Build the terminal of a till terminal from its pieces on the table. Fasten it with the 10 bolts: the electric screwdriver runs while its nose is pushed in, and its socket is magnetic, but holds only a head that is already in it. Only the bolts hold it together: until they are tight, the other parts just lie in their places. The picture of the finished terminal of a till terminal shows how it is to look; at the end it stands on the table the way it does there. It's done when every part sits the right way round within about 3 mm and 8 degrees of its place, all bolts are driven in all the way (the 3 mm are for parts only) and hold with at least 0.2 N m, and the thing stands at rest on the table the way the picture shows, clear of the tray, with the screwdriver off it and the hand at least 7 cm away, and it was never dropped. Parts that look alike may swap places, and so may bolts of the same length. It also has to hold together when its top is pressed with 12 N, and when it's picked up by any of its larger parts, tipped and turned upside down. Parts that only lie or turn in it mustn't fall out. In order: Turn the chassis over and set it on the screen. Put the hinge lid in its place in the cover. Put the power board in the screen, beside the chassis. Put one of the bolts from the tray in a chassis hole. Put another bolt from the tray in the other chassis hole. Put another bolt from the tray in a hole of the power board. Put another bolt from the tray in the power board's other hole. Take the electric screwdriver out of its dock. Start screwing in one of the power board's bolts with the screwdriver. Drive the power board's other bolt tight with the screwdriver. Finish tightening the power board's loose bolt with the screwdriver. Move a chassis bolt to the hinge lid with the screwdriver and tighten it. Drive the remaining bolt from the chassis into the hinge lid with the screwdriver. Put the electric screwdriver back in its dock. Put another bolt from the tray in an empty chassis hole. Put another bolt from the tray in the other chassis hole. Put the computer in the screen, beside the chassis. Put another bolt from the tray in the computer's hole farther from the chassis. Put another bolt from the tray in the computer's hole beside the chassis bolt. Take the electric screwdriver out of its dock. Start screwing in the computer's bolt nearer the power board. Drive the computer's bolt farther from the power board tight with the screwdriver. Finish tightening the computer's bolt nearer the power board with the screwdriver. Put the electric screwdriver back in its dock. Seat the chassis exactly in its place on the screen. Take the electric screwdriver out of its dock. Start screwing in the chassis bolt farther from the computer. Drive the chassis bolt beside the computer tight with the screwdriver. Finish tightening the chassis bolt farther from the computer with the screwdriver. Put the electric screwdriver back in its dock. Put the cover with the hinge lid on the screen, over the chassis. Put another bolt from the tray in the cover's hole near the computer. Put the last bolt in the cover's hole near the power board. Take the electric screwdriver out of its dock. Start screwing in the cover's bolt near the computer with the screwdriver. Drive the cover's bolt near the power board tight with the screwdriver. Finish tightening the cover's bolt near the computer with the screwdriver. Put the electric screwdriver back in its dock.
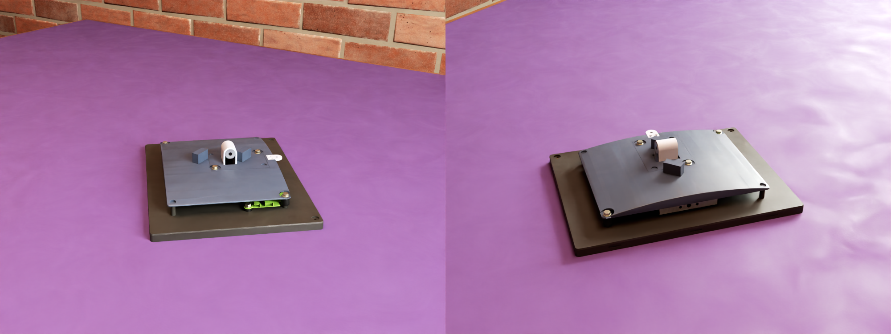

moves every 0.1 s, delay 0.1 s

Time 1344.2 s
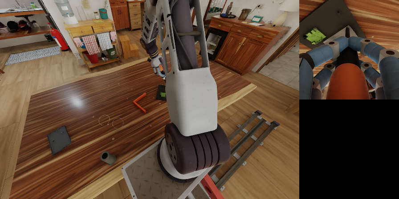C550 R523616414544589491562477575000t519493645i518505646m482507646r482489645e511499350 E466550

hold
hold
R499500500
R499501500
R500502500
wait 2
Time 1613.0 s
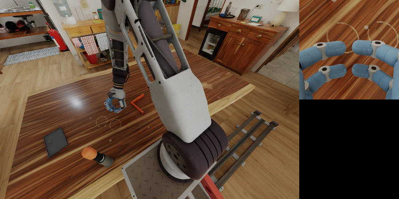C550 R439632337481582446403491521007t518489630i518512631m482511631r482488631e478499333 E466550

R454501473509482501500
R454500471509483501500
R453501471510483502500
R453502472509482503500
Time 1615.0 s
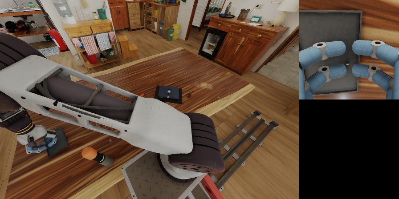C550 R358647293500598482430487429007t518489630i518512631m482511631r482488631e432528292 E466550

hold
hold
hold
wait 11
R499500501499499501500
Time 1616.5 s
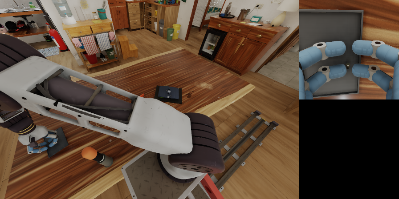C550 R358648294499598482430487430007t518489630i518512631m482511631r482488631e432528292 E466550

hold
hold
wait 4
R500501501
R500504502
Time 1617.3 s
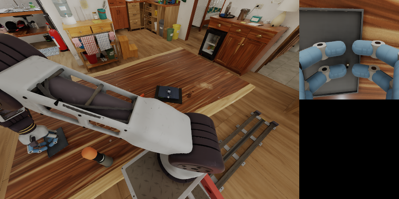C550 R358648294499598481431486429007t518489630i518512631m482511631r482488631e432528292 E466550

R500506501
R500506500
hold
R500501500
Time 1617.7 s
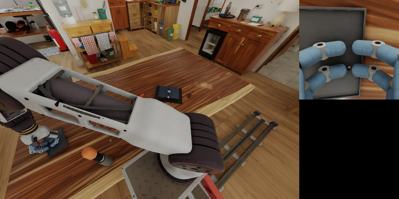C550 R358650294499598481431486429007t518489630i518512631m482511631r482488631e432530292 E466550

hold
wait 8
R499500500500503500500
R499500499500505500500
R499500499500504500500
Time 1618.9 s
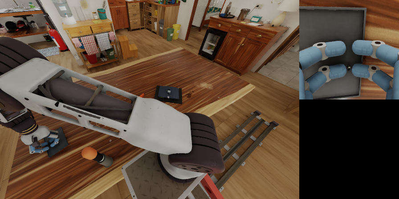C550 R358650294498598481430486430007t518489630i518512631m482511631r482488631e431530292 E466550

hold
hold
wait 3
R500501500
R500502500
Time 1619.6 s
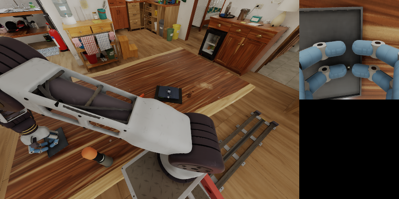C550 R357650294498598481427486433007t518489630i518512631m482511631r482488631e431530292 E466550

hold
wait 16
R500501500
hold
R500502500
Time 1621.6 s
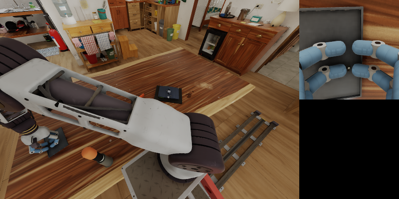C550 R357651294498598481427486433007t518489630i518512631m482511631r482488631e431530292 E466550

hold
hold
hold
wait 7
R500500500500501501500
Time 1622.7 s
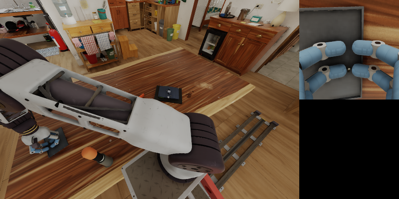C550 R357651294498598481427486433007t518489630i518512631m482511631r482488630e431530292 E466550

R500499500500502502500
R500499500
hold
hold
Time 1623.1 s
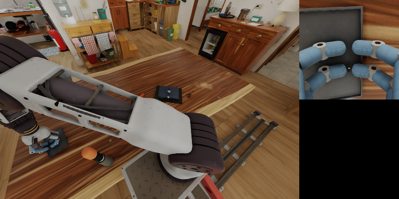C550 R357651294496598481427484434007t518489630i518512631m482511631r482488630e432529292 E466550

hold
hold
hold
hold
R500501500
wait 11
R501499500
hold
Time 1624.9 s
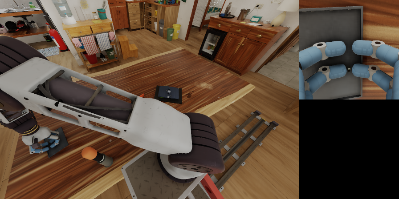C550 R357651294496598481427484434007t518489630i518512631m482511631r482488630e432529292 E466550

hold
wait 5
R500501500
hold
hold
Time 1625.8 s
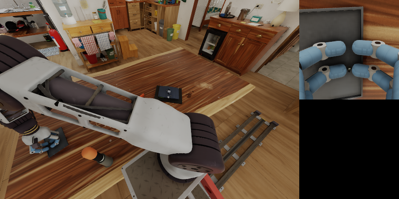C550 R357651294496598481427484434007t518489630i518512631m482511631r482488630e432529292 E466550

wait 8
Rt500503500i500497500m500497500r500503500
Rt500505500i500495500m500495500r500505500
Ri500495500m500495500
Rt500504500i500495500m500495500r500505500
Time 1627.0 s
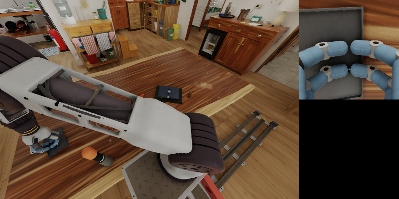C550 R357651294496598481427484434000t518493630i518508631m482508631r482491631e432529292 E466550

Rt500499500i500499499m500498499r500502499
Rt500500499i500497498m500496497r500504497
hold
Ri500498498
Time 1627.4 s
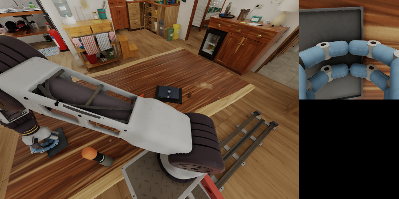C550 R357651294496598482427484434000t518493630i518507630m482508631r482491631e432529292 E466550

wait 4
R500499500
R500497500
R500495499
R500494499
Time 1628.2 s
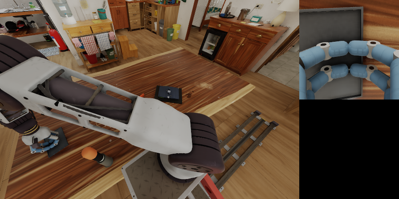C550 R357651294496598481427484434000t518493630i518506630m482508631r482491631e432529292 E466550

R500495500
R500497501
hold
hold
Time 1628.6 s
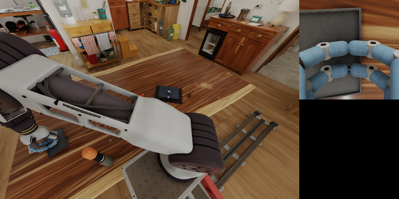C550 R357649294496598481427484434000t518493630i518506630m482508631r482491631e432528292 E466550

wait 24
R500498500
R500492500
R501483501
R504471502500500499500
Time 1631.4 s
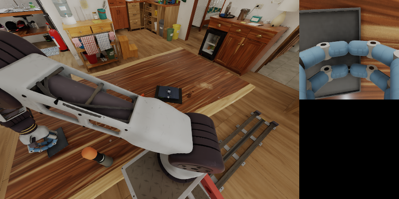C550 R357646294496598481427484434000t518493630i518506630m482508631r482491631e434525292 E466550

R509464505501499498500
R517465509502497496500
R526472514503496494500
R533481518504494492500
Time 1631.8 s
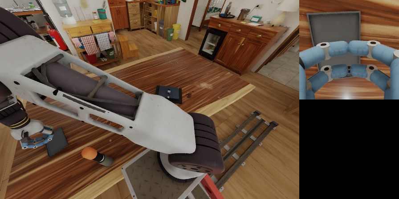C550 R363633297500599483428488432000t518493630i518506630m482508631r482491631e440515293 E466550

R535487520505493490500
R536492520505492488500
R537495520504492488500
R538498520504492488500
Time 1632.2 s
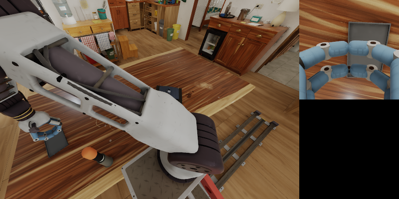C550 R378627305515598490434503425000t518493630i518506630m482508631r482491631e444510294 E466550

R537499520504492488500
R536499520503492487500
R535500519503491487500
R535500518502491487500
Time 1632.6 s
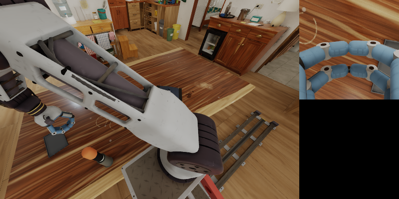C550 R394627314532595497445516418000t518493630i518506630m482508631r482491631e445508297 E466550

R535500518502492487500
R535500520502492487500
R535499520501492488500
R533499520501492488500
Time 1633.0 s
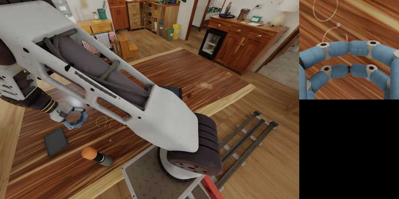C550 R409626322548587505460527413000t518493630i518506630m482508631r482491631e446508299 E466550

R532499520501492487500
R534500520500491487500
R536499521499492487500
R537498520499492487500
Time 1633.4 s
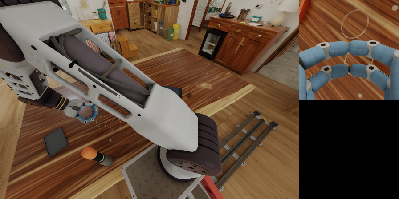C550 R422626329560579510473532409000t518493630i518506630m482508631r482491631e447509302 E466550

R537499521499492488500
R537499521499491488500
R537499522499492488500
R536498522498492488500
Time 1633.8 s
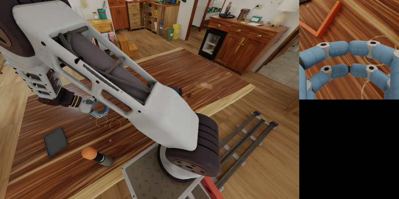C550 R440625339573566518492534406000t518493630i518506630m482508631r482491631e448509307 E466550

R535498522498492488500
R535498521497492488500
R534497520497492488500
R533496519497491488500
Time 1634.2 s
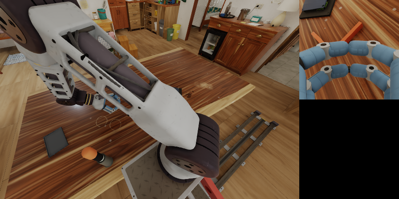C550 R455624349581554524508529405000t518493630i518506630m482508631r482491631e450510313 E466550

R533497518497491488500
R533499519496492489500
R534500520496492489500
R535500520496492489500
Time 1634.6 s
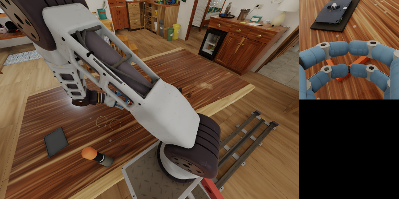C550 R469622357585542531524522405000t518493630i518506630m482508631r482491631e452511318 E466550

R536500520496492489500
R535500519496492490500
R535500519495492490500
R535499521495491490500
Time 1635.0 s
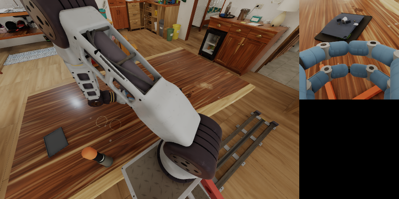C550 R482622364587532538536513407000t518493630i518506630m482508631r482491631e454513324 E466550

R536500523495491490500
R536500522495492491500
R535501522495493492500
R533502521496494493500
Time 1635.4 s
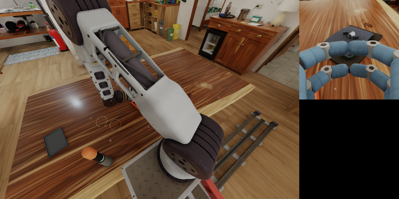C550 R499622375585523547548498413000t518493630i518506630m482508631r482491631e461515335 E466550

R532506521497495495500
R532510520498497497500
R529515516499498498500
R521522510
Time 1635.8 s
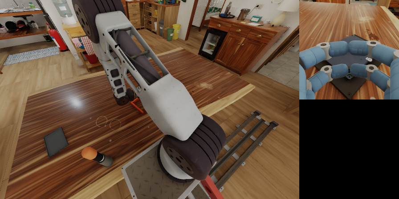C550 R513625384584519551553491416000t518493630i518506630m482508631r482491631e468520345 E466550

R512525505
R504519502
R500510501
hold
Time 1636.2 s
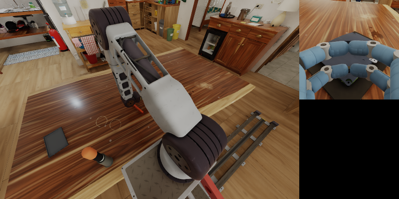C550 R517633386584519551553491416000t518493630i518506630m482508631r482491631e468527350 E466550

R500501500
hold
hold
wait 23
R500502500502500499500
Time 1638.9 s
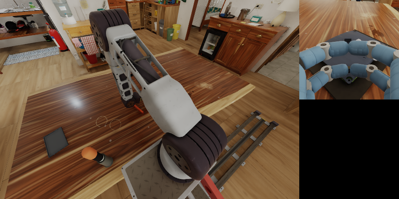C550 R517634386584519551554491416000t518493630i518506630m482508631r482491631e467528350 E466550

R501504499505501498500
R501505498505501499500
hold
hold
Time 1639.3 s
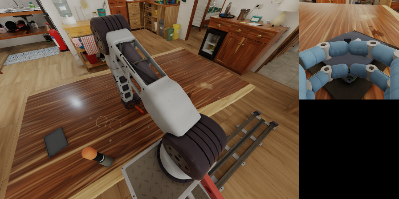C550 R517635385584515552553495415000t518493630i518506630m482508631r482491631e466531351 E466550

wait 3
R501500500
R501503501
R500506501
R499508500
R500507500
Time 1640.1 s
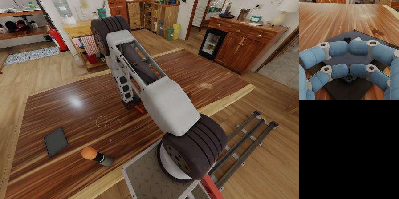C550 R517637385584515551553495415000t518493630i518506630m482508631r482491631e466533352 E466550

R500506500
hold
hold
hold
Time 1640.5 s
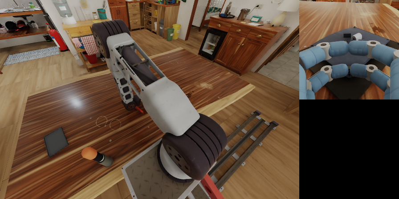C550 R517639385584515552553495415000t518493630i518506630m482508631r482491631e465535352 E466550

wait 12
R500500500500500499500
hold
R500500500499499499500
R500500500499499499500
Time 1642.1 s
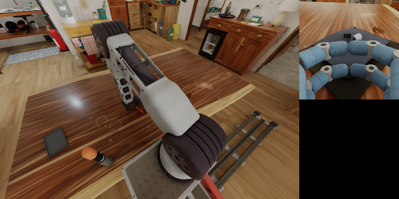C550 R517638385584514552553494415000t518493630i518506630m482508631r482491631e465535352 E466550

hold
R500500500
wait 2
R500501500
R500502500
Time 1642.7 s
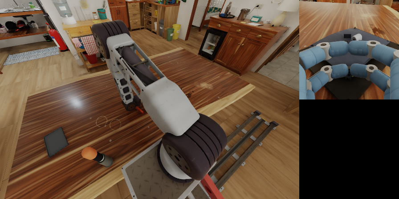C550 R517638385584514552553493416000t518493630i518506630m482508631r482491631e465535353 E466550

hold
hold
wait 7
R500501500
hold
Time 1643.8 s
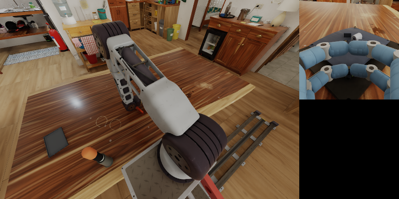C550 R517639385584514552553493416000t518493630i518506630m482508631r482491631e465536353 E466550

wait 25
R500501500
R500502500
hold
hold
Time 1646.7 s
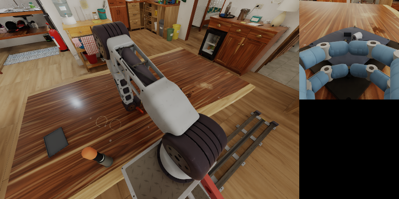C550 R517640385584514552553493416000t518493630i518506630m482508631r482491631e465537353 E466550

hold
hold
hold
hold
hold
hold
hold
hold
R500501500
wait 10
R500501500
R500502500
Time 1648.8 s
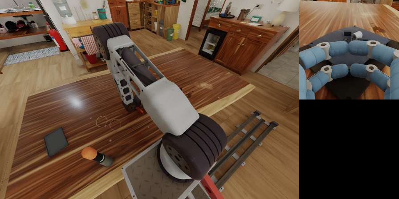C550 R517640385584514552553493416000t518493630i518506630m482508631r482491631e465537353 E466550

hold
hold
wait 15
R500501500
hold
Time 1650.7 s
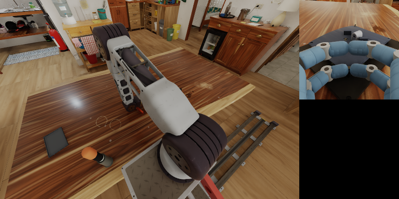C550 R517640385584514552553493416000t518493630i518506630m482508631r482491631e465537353 E466550

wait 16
Rt500499500i500501500m500498499r500502499
Rt500498500i500502500m500500499r500500499
Rt500498501i500503501m500501500
Rt500497501i500504501m500503500r500498500
Rm500503500
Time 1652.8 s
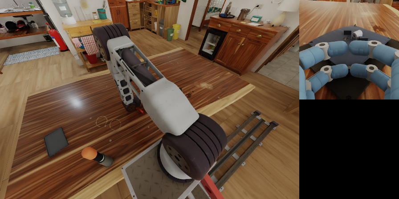C550 R517641385584514552553493416001t518491630i518508630m482509631r482491630e464538353 E466550

hold
hold
hold
hold
